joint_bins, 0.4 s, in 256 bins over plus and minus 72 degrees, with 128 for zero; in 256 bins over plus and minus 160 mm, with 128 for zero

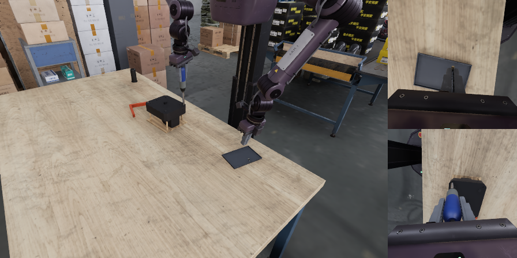R joints 102 4 -125 99 -60 13 78, 379 -15 1027, -11 -9 -99, 96 26 -13, 30. L joints 64 65 -129 94 -21 -6 -160, 302 334 819, 3 -19 -98, -100 7 -5, 2. Torso joints 921. Base. Camera 962 785 1394, -53 -64 -55, -78 63 1

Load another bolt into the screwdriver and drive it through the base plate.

129 137 128 142 133 115 132 0 118 127 136 131 145 147 136 12 128 128 128 128
